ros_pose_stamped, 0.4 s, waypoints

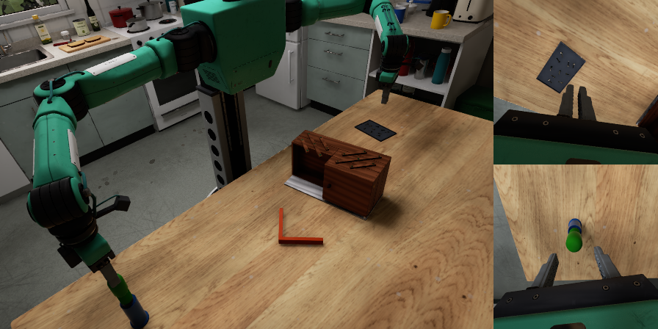R 481 -759 989, 0 0 -100, 99 14 0, 61. L 476 365 938, 1 0 -100, 29 -96 0, 9. Base. Camera 1002 -740 1544, -63 47 -61, 65 75 -10
right_pose: {position: {x: 0.4813, y: -0.7593, z: 0.9887}, orientation: {x: -0.655, y: -0.756, z: 0.000, w: 0.002}}
right_gripper: {position: 0.0614}
left_pose: {position: {x: 0.4756, y: 0.3646, z: 0.9377}, orientation: {x: 0.989, y: 0.147, z: 0.003, w: 0.002}}
left_gripper: {position: 0.0088}
base: {forward: 0.0000, left: 0.0000, turn_left: 0.000}

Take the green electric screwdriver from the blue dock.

right_pose: {position: {x: 0.4816, y: -0.7594, z: 0.9887}, orientation: {x: -0.655, y: -0.756, z: -0.001, w: 0.002}}
left_pose: {position: {x: 0.4614, y: 0.4059, z: 0.9321}, orientation: {x: 0.993, y: 0.116, z: 0.002, w: -0.001}}
left_gripper: {position: 0.0094}
